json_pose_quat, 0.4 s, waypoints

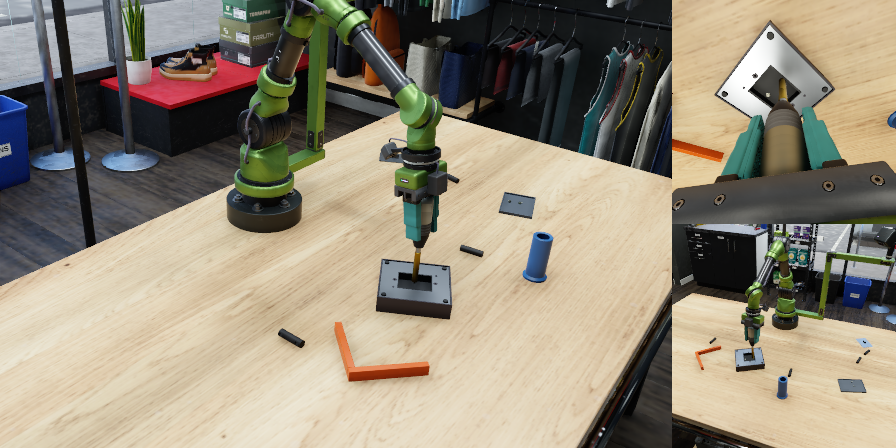R 419 -35 136, 14 -1 -99, 11 99 0, 39. Camera 931 -1023 732, -51 72 -48, 80 60 5
{"arm": {"position": [0.419, -0.035, 0.136], "rotation": [0.071, 0.057, 0.996, -0.003], "gripper": 0.039}}

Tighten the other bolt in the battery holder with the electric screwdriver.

{"arm": {"position": [0.419, -0.036, 0.139], "rotation": [0.070, 0.057, 0.996, -0.003], "gripper": 0.029}}
